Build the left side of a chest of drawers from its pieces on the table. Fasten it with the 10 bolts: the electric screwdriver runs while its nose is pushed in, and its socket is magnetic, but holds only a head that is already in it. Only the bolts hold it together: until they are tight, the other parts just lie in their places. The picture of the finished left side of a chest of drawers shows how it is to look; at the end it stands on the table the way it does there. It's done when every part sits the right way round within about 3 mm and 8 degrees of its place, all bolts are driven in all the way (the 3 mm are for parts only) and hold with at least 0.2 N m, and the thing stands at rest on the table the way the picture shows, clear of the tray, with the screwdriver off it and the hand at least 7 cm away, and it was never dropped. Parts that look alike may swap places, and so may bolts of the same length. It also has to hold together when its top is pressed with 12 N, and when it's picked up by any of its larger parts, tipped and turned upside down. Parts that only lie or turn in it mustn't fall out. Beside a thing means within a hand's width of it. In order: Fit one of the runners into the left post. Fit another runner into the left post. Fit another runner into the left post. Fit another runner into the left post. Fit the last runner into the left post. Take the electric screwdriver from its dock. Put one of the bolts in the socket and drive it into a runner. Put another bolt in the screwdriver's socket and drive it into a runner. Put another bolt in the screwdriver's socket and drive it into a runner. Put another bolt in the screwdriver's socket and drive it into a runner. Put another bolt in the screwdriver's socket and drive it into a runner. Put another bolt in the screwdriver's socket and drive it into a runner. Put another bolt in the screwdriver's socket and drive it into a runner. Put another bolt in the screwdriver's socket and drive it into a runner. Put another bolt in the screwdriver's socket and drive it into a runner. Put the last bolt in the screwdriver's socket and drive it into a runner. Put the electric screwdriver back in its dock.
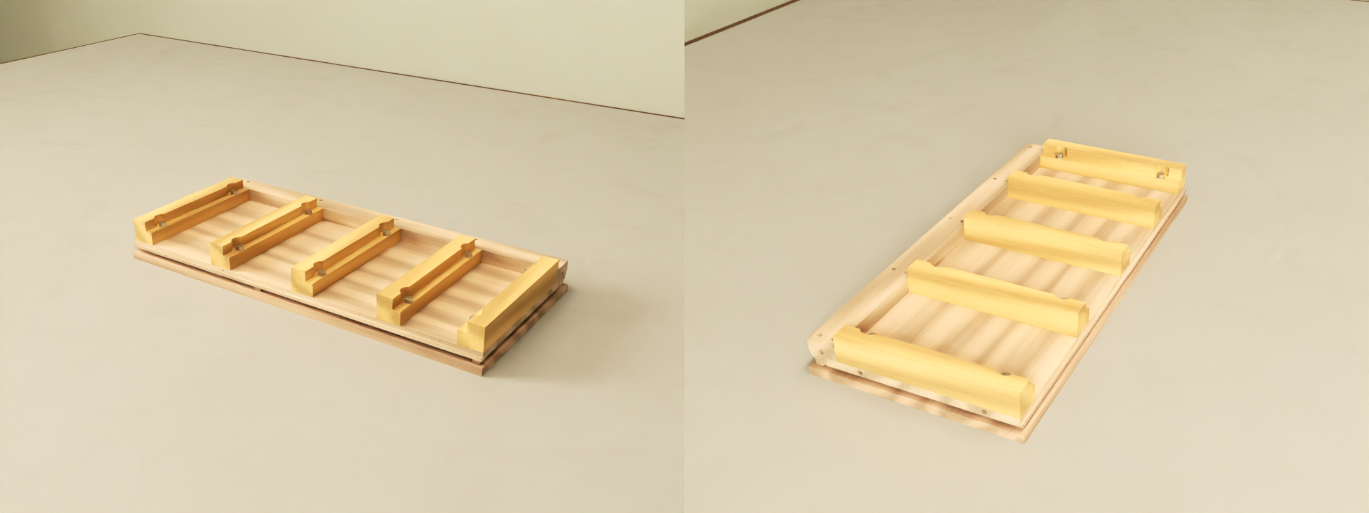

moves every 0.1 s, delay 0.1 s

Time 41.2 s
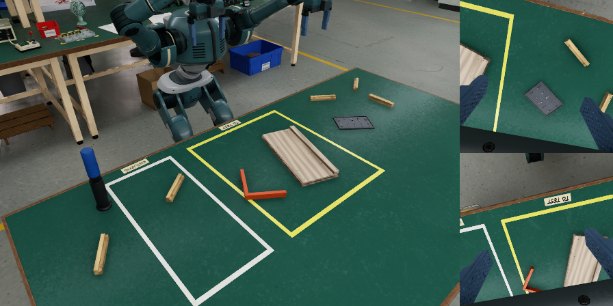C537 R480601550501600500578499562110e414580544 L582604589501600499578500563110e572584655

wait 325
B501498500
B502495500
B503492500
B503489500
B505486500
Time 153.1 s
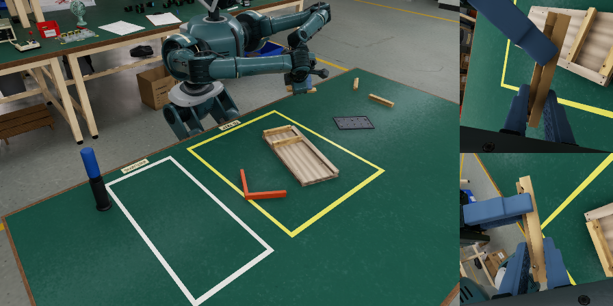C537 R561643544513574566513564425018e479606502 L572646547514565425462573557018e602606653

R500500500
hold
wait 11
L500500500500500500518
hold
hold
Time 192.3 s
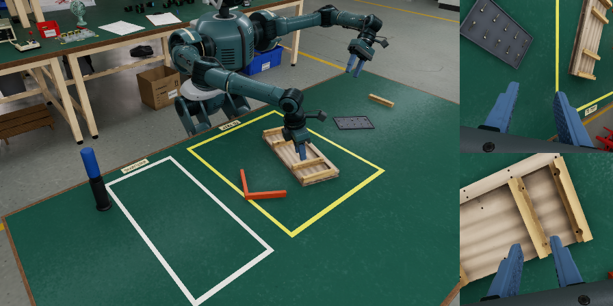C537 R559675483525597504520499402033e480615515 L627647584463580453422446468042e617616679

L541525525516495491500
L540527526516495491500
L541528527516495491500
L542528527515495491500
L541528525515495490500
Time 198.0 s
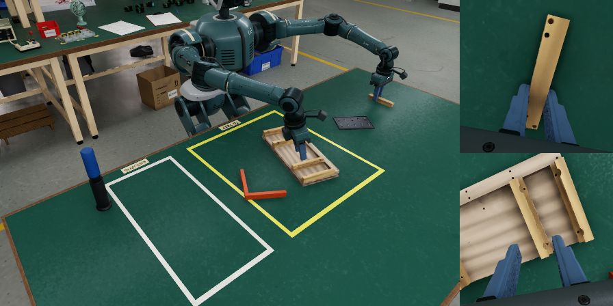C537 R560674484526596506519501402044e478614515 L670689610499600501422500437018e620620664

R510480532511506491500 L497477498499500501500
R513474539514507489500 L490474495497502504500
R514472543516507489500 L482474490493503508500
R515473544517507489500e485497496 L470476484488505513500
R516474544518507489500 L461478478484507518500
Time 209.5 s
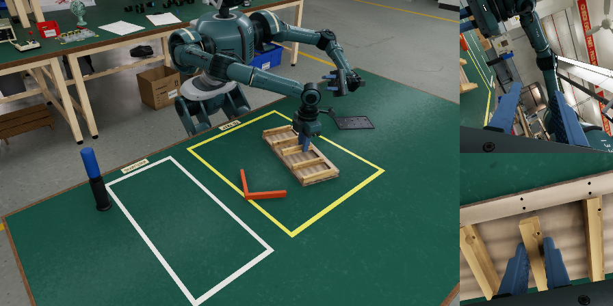C537 R565685504499600497537498407018e495614522 L596651573424471442486419557036e617641672

R501506500
R501504501
R501503501
R501502500
R502502500
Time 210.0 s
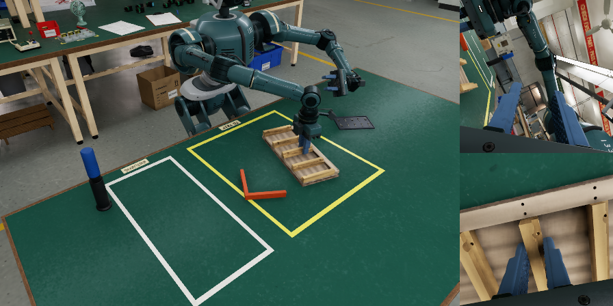C537 R566687504500600498537498407018e495615523 L596651573424471442486419557036e617641672

hold
R500501501
R500502501
R500503500
R500503500
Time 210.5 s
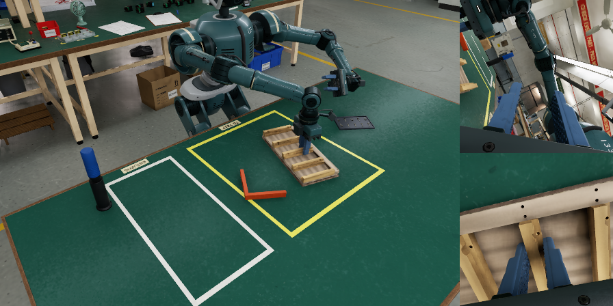C537 R566688504500600498537498407018e496616523 L596651573424471442486419557036e617641672

hold
hold
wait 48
R501500500500500500515
hold
hold
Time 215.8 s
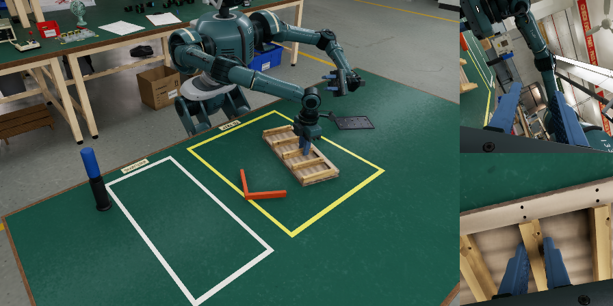C537 R566688504500600498537498407019e496616523 L596651573424471442486419557036e617641672

R500500500
L500500501500500499478
R499498500 L500501503502500496500
R499493500500500500529 L499502505506500492500
R500485500 L498503510512501486500
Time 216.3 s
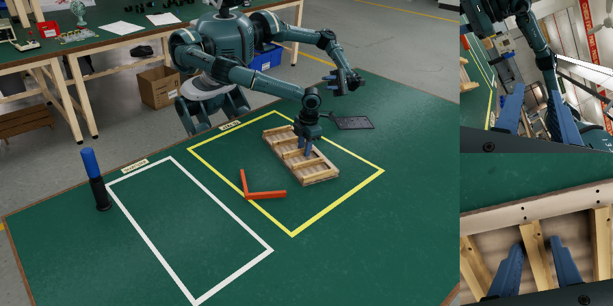C537 R566688504500600498537498407033e496616523 L596651573423474441484419557024e617640673

R498479500e496485500 L498505514517501480500
R491477499499502499500 L500508516520500475500
R482477498499503498500 L503511514522500473500
R470480498498505497500 L508513510523500472500
R458482497497506496500 L514516507523500471500
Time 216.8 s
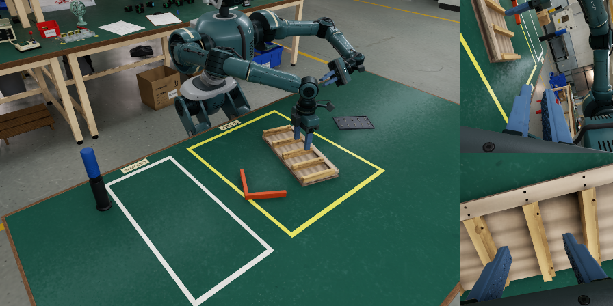C537 R560676504502600496533496406062e484605519 L596655581424531443447419527014e616627683

R449484498497507496500 L520520502523500471500
R445485498497508495500 L526523495523500472500
R445486497497508495500e436484496 L533525489523500472500e509483461
R445486495497508495500 L537527485523500471500
R446486494497508495500 L541529481523500471500
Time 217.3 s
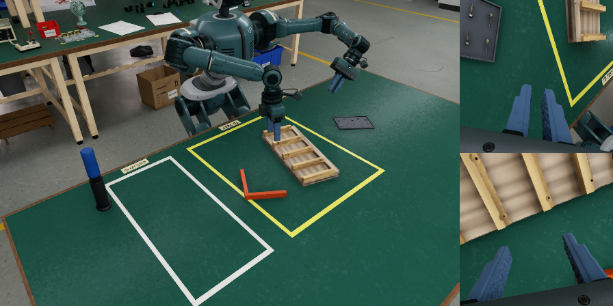C537 R532668503511599488519486403062e449596515 L610666578457585469411455498014e619619667

R446487493498508495500 L542530479522500473500
R447488492498508494500 L536529480518500478500
R448488492498508494500e438525514 L526528485513500483500
R447488492498509495500 L515526491508500490500
R447488491497509495500 L507523495504500495500
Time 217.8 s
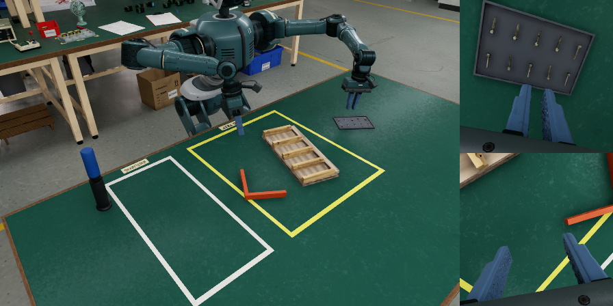C537 R502660500521596481502480402062e414606522 L628682568497600500401497490014e618617642

R449488491497508494500 L502516498
R450489490498507494500 L500509500
R450489488499508494500 L500504500
R451489487499508494500
R452489486498508494500
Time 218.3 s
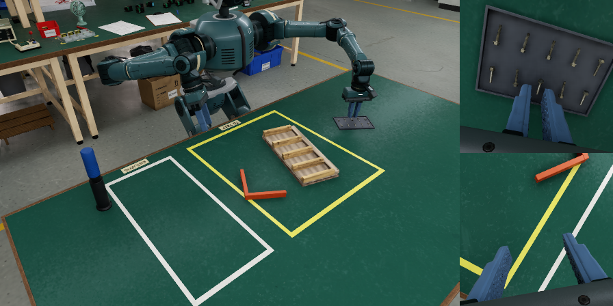C537 R475654495530592473484477404062e392628539 L629688567499600502401499490014e618619640

R453490485498508494500e487536524
R454492483499507494500 Le500497500
R455493482499507493500e495526518
R454493481499508493500 L500500500e500498500
R454493480500507493500e499518511
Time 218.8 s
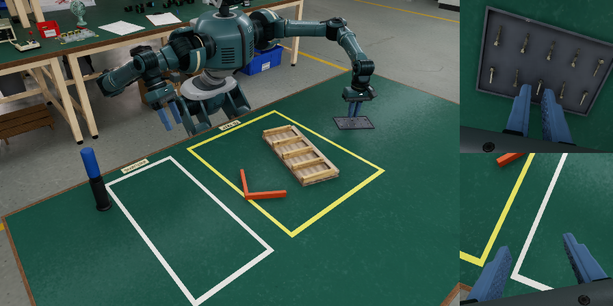C537 R452649488537587466469477408062e387642550 L629688567499600501401499490014e618619640

R457492479499507493500
R459494479499507493500
R460492478499507492500e500504501
R459493477500507492500 Le500497500
R460493477500507492500e502498495
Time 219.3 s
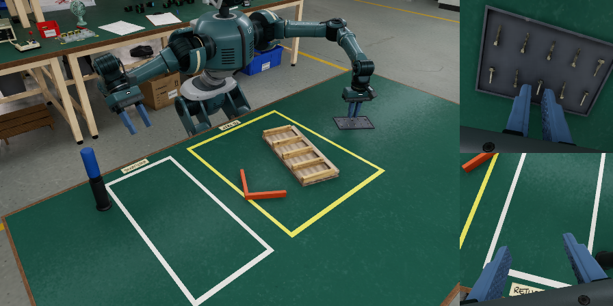C537 R427645475545579459453483414062e387647554 L629688567499600502401499490014e618619640

R460494477499507492500 Le499498499
R461496477500507492500e498490495
R462494476500506492500
R463495476500506492500
R465497476500506492500
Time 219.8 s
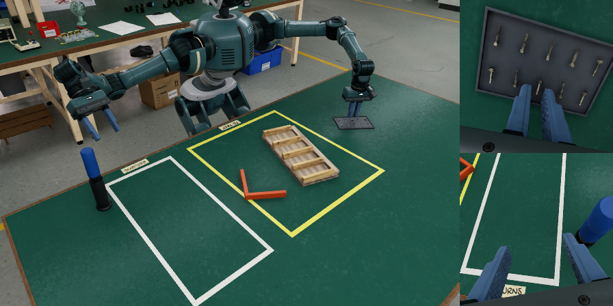C537 R407642464552572454442490419062e387643551 L629687567499600501401499490014e618618640

R469498476500506493500
R476501478500505494500
R486504481500503496500
R495506485500502498500
R501506490
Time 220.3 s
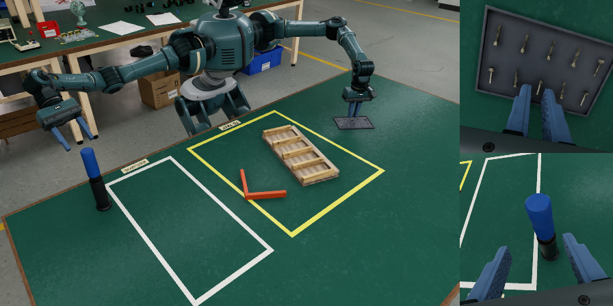C537 R392642452557565450434499425062e389632543 L629688567499600502401499490014e618618640

R503505495499501500500
R502503498
hold
hold
hold
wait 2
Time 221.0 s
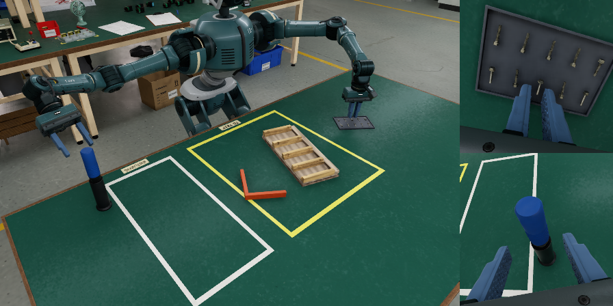C537 R393644450557564448433499425062e390632542 L629688567499600502401499490014e618618640

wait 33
R502502499 L499502500
R504504497 L498504500
R507508494 L499506501
R511511492 L500505500
R513514490 L500504500
R514515488 L500503500
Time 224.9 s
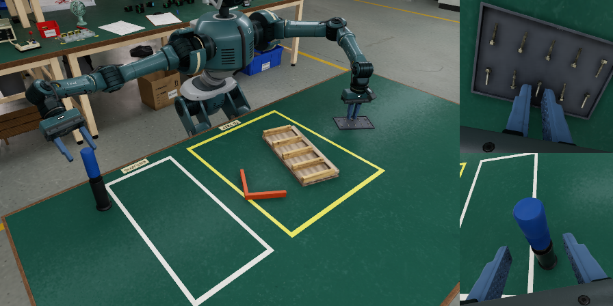C537 R397648447557564449433499425062e390632542 L628690567499600502401499490014e618619640

R514515487 L500502500
R513514487 L500501500
R511513489 L500501500
R510511491
R507508493
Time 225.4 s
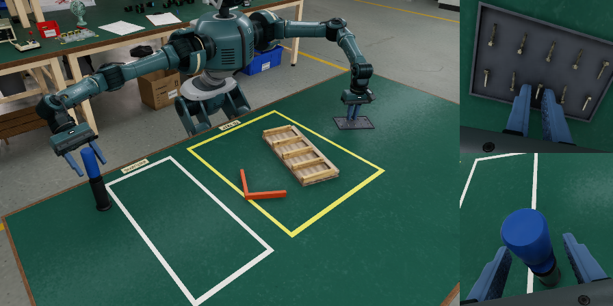C537 R403656440557564449433499425062e392629539 L628691567499600502401499490014e618619640

R504505495
hold
hold
R500500500500500500460
R500500500501500500460
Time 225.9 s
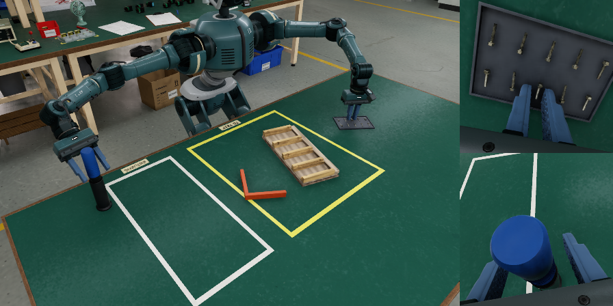C537 R405658438557564448433499425062e393627538 L628691567499600501401499490014e618619640

R500500500501500500460
R501500500500500500460
R501500500499500500460
hold
R500500499500500500500
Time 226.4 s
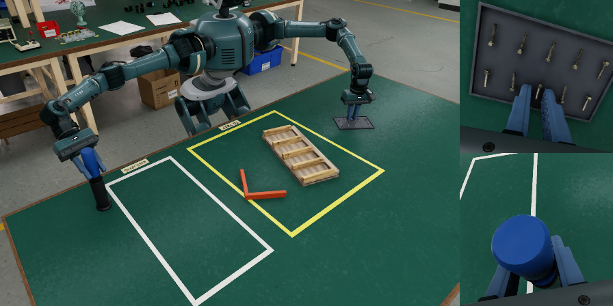C537 R405658438557564449433499425035e392628538 L628691567499600501401499490014e618619640

hold
hold
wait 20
R500498500 L500501500500500500486
R500494500
R500486500
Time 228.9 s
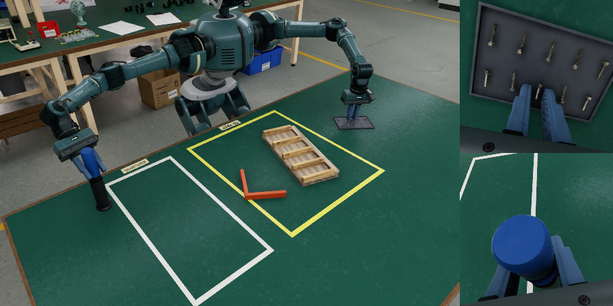C537 R405658438557565449433499425035e393627538 L629691567500600501401500490010e618619640

R501475501
R501467502
R500460501
R499458500
R500457501
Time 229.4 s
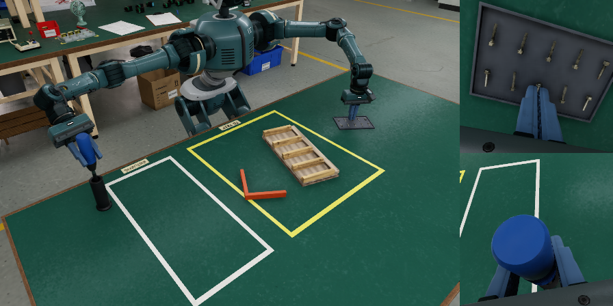C537 R405644439557564449433499426035e394624536 L629691567500600501401500490001e618619640

R502458501
R504459501
R509463503500499500500 L500500500
R518471508501498499500 L499497501
R529480512501498499500 L499492501
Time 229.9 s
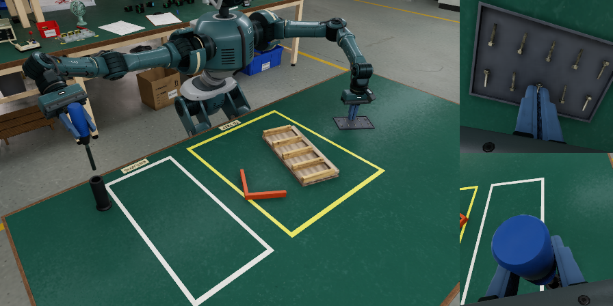C537 R408620440557565449434500425035e399614532 L628691567499600502401499490002e618619640

R539487518501497498500 L499484500
R544493522501496498500 L498479498499502501500
R547495523501495498500 L493477493496505504500
R548495522501495497500 L487475487491508507500
R548495523502496497500 L478475480486514511500
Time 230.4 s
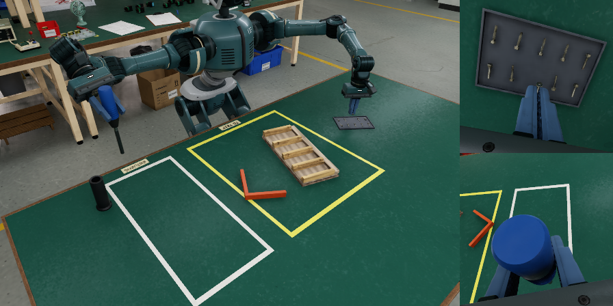C537 R431615450562564454439503421035e394622537 L626680565495600497400495495002e618616642

R547495523502496498500 L471477475481518514500
R548496523501495498500 L468479472477520515500
R548496523501495497500 L468480471475520514500
R549497523502496497500 L466481469473520513500
R550497523502496497500 L465482468471519512500
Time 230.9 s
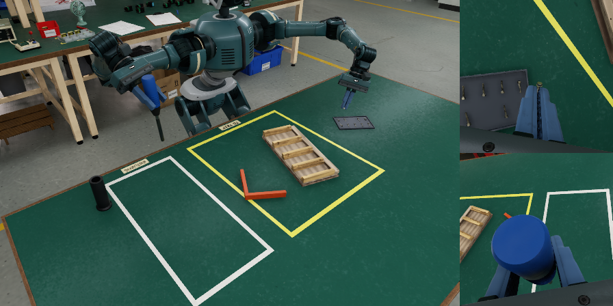C537 R457613462568562461445507417035e393623537 L609668551464587466410477536002e619622645

R550496523501495498500 L465484469469517510500
R550496524501495498500 L467486471469514509500
R550496524501496497500 L471489474472512507500
R548497522501496497500e508486493 L478493479477509505500
R548498523501496497500 L486496486484505504500
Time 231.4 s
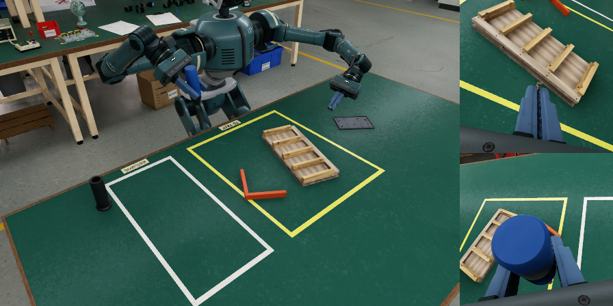C537 R483611474573560467452511413035e396619534 L593661537440556443427490568002e618634643

R548498524501496497500 L492498492490503502500
R547499523501496498500e515481491
R547497523501496498500
R546494524501496497500
R546496524502496497500
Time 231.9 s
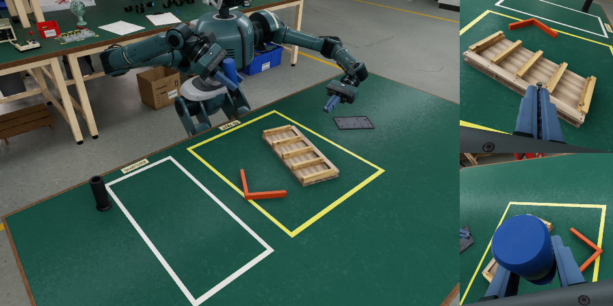C537 R512610488578557475460515410035e406607527 L589660533434543438431500573002e617640642

R546497523501496498500
R547498522501496498500e528477491
R547499522501496497500 Le501497500
R547499521501496497500
R548499522501496497500
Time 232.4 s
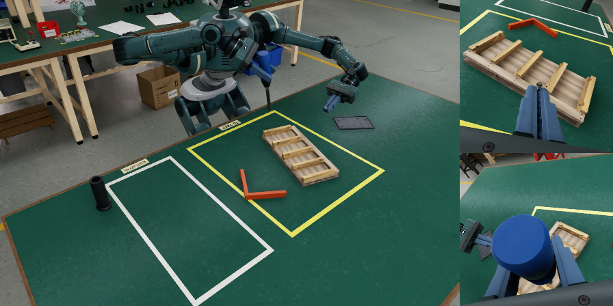C537 R536610499582555482467519407035e419597523 L589660534434543438431499573002e617640642

R548499523501496497500e538481494
R548499523501496497500
R547500523501496497500
R547499522501496497500
R544498521500497497500
